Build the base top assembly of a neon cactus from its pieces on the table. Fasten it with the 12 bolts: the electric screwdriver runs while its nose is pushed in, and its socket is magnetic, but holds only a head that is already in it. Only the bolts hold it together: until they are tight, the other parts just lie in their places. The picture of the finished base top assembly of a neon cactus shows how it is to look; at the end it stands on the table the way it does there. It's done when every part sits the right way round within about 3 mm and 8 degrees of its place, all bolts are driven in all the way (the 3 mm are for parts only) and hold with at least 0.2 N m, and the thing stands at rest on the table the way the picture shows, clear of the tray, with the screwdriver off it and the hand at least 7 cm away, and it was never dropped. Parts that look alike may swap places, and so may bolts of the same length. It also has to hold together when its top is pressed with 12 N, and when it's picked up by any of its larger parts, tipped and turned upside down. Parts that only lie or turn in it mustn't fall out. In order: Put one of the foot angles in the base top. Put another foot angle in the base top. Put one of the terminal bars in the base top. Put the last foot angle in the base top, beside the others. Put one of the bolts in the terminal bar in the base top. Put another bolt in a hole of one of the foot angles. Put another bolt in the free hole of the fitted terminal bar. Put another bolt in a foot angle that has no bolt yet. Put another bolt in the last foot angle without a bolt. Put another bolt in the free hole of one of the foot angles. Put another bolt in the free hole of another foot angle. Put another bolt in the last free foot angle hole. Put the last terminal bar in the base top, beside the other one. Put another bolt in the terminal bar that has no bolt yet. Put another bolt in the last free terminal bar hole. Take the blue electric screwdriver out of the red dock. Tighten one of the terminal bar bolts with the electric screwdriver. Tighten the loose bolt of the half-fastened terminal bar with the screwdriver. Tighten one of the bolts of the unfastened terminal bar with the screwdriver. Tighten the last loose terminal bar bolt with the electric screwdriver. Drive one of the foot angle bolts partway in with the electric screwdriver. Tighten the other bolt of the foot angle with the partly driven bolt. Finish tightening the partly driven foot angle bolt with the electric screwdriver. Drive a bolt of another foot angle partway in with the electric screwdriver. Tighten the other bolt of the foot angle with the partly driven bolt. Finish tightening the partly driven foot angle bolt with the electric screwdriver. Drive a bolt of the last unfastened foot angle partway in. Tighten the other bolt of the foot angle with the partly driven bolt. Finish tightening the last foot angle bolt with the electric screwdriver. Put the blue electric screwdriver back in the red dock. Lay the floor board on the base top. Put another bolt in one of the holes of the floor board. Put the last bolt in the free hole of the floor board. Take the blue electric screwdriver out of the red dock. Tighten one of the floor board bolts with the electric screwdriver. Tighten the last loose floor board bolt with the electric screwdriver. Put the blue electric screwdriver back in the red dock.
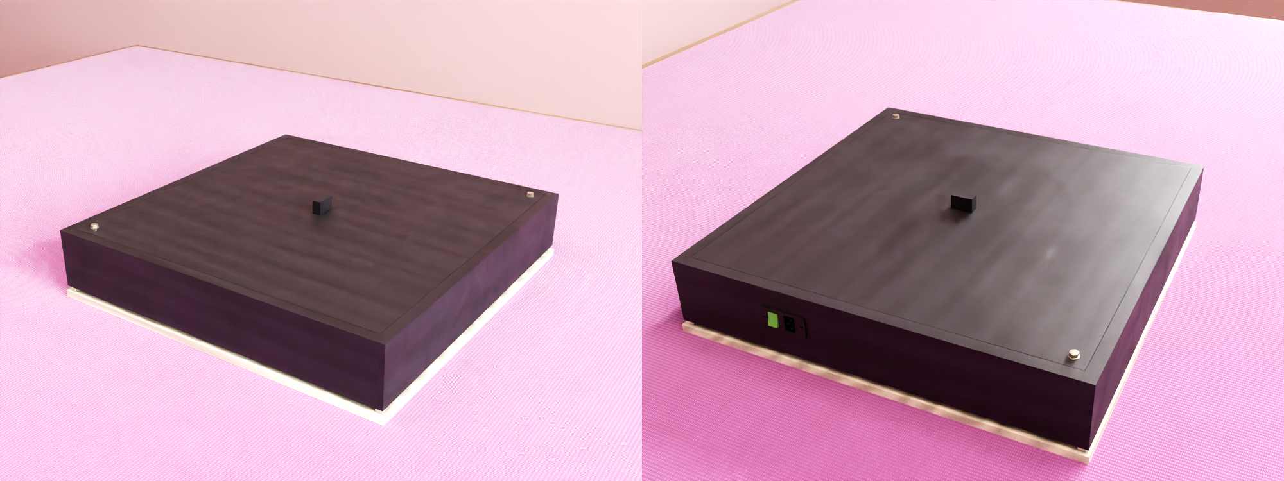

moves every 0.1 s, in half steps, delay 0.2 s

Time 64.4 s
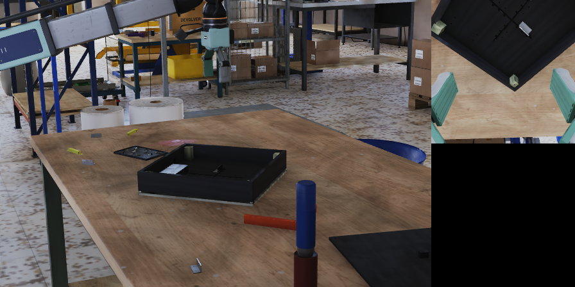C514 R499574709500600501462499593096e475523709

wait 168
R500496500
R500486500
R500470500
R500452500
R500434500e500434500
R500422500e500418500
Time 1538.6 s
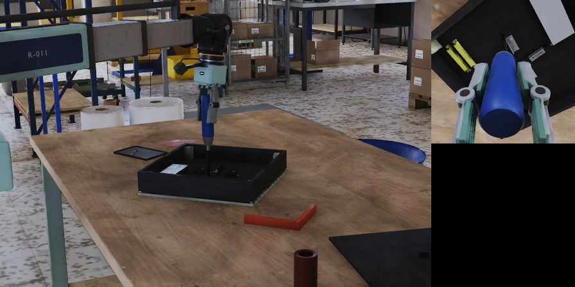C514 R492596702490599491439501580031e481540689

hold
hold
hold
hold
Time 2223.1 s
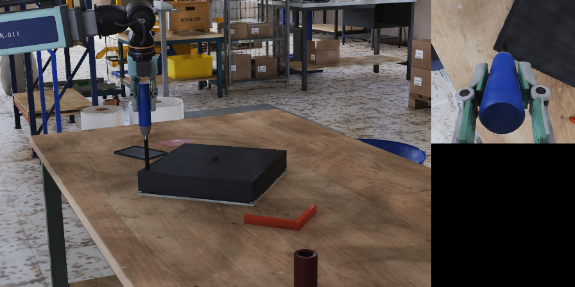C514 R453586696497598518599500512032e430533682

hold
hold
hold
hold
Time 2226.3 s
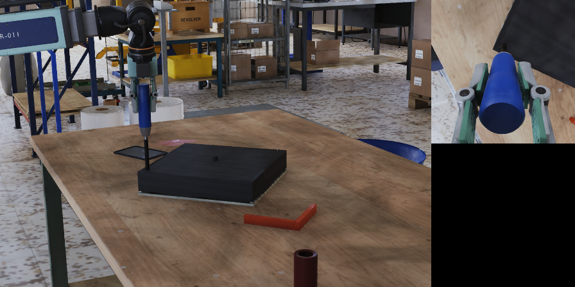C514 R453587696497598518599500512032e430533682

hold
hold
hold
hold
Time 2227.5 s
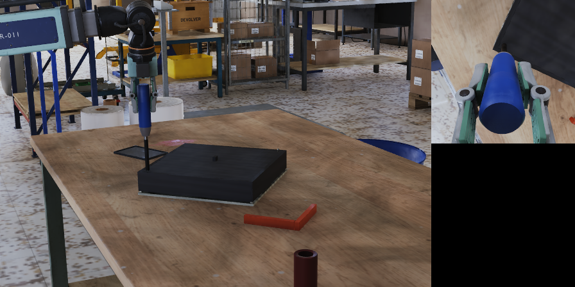C514 R453587696497598518599500512032e430533682

hold
hold
hold
hold
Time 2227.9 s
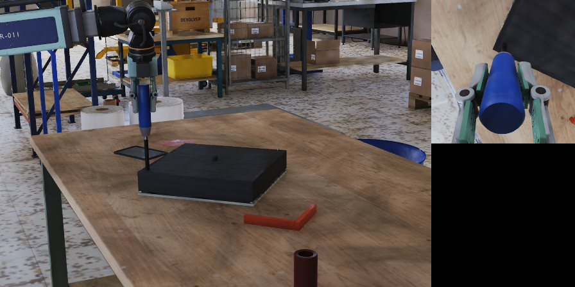C514 R453587696497598518599500512032e430533682

hold
hold
hold
hold
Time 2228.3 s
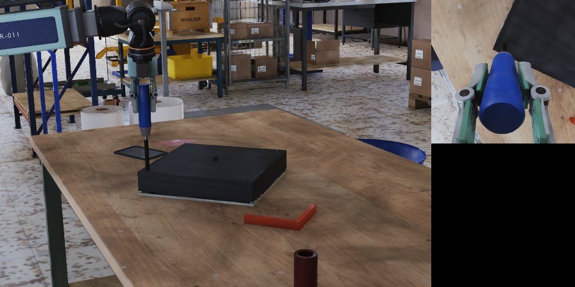C514 R453587696497598518599500512032e430533682

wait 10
R500504500
R500498500
R499494502
R499490502
R499488502
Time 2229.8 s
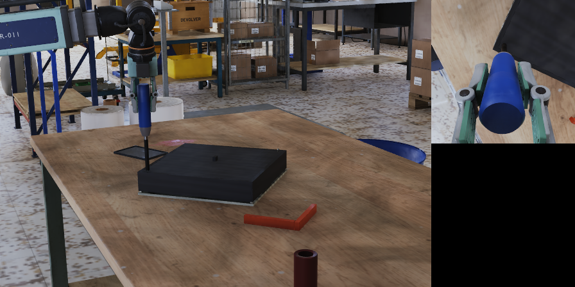C514 R453587696497598518599500512032e430533682

R500482500
R500474500
R503472499
R510476503
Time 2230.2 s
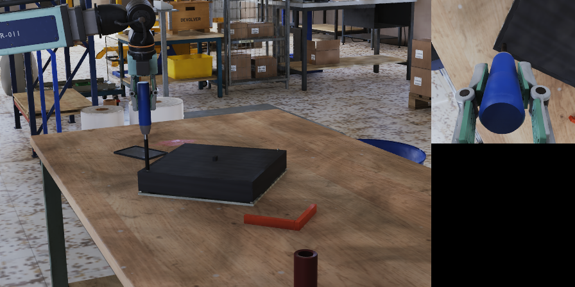C514 R453585696497598517599500512032e430532682

R519478506
R535480515
R554480522
R576480532500498500500
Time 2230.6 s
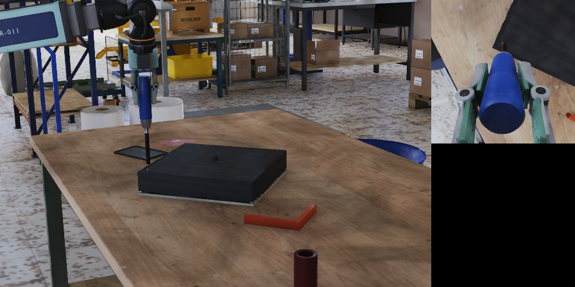C514 R454582696497598518599500512032e431529683

R598480537
R615482544
R624486549500500500500
R625488555
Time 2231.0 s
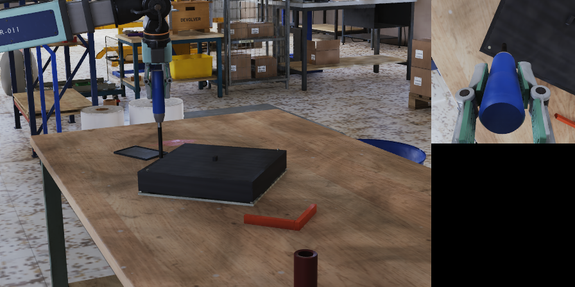C514 R462579700497598518599501513032e441526686

R627490556
R627490556
R628492554
R628494554
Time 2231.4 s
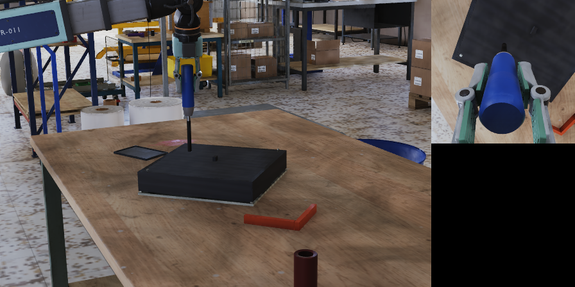C514 R483577708497598517599501513032e461524693

R628496554
R626498553
R624500552
R623502551
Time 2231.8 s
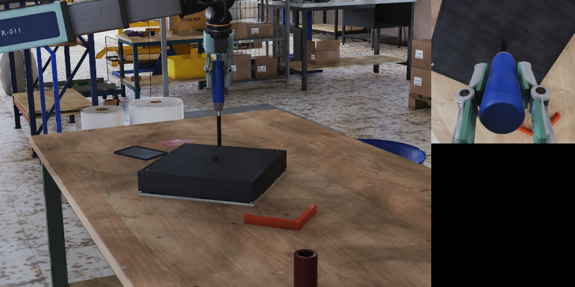C514 R502576717497598517599501513032e480523701

R623504551
R617506550
R609508548
R590510540
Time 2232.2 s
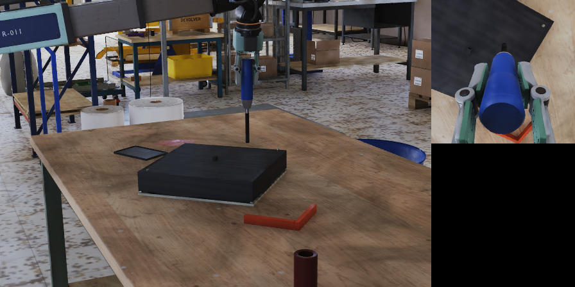C514 R521576725497598517599501513032e499523709

R570512530
R547512522
R529512514
R516510509
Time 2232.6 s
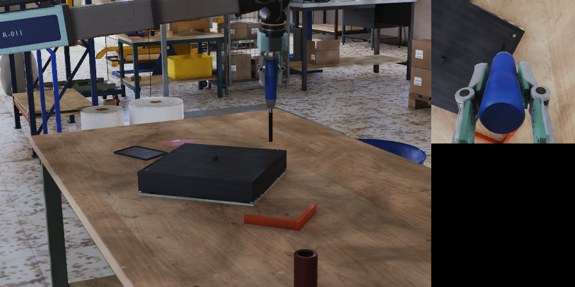C514 R535578731497598517599501513032e515524715

R509510505
R503506502
hold
hold
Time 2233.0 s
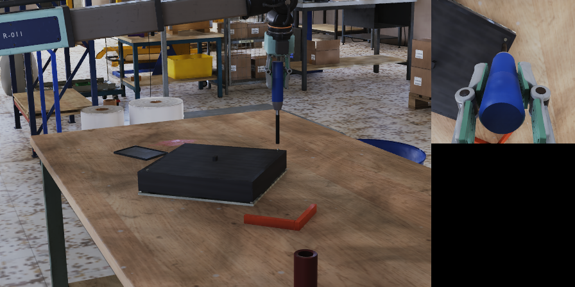C514 R540580733497598517599501513032e518526717

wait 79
R499498502
R500500504
R501504507
R500508509
R500512509
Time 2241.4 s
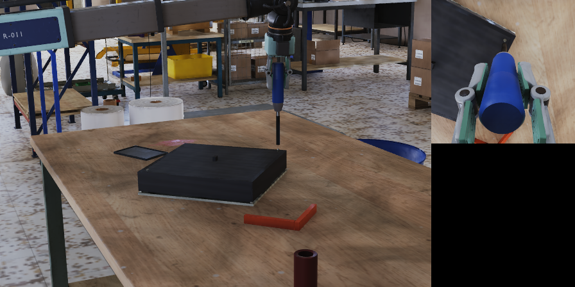C514 R540581733497598518599501513032e518527717

R499512506
R500510504
hold
R499502502
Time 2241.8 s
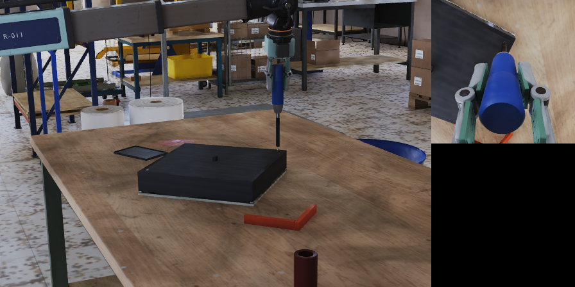C514 R540582735497598517599501513032e518528718

hold
hold
hold
hold
R500498500
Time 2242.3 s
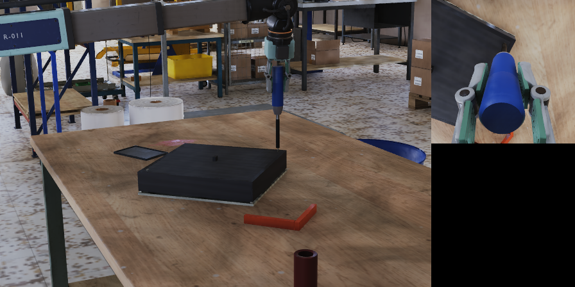C514 R540583735497598517599501513032e518529718

hold
hold
hold
hold
hold
hold
hold
hold
hold
R500498500
R502498501
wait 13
R500498500499500502500
hold
hold
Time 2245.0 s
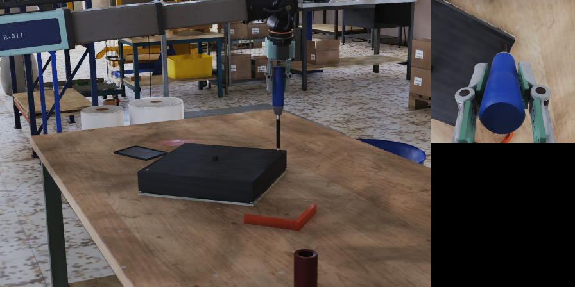C514 R541584735497598517599501513032e519529719

hold
R500498500
hold
hold
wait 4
